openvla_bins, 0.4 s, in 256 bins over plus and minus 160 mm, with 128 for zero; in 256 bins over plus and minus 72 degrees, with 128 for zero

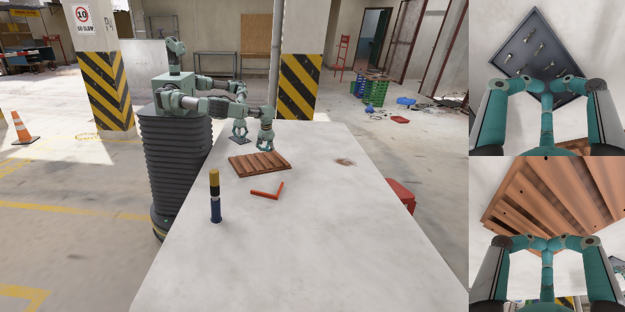R 181 -31 1383, 8 79 61, -56 -47 68, 1, tips 0 -8 131, 7 4 131, -7 5 131. L 37 -123 1700, 0 89 46, 92 -19 35, 11, tips 0 14 133, 12 -6 132, -12 -6 132. Base. Camera 702, 0 -88 -47

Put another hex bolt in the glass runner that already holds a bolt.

157 146 114 119 126 132 0 128 128 128 128 128 128 128 127 128 128 128 128 128 128 128 19 128 128 128 128 128 128 128 128 128 128 128 128
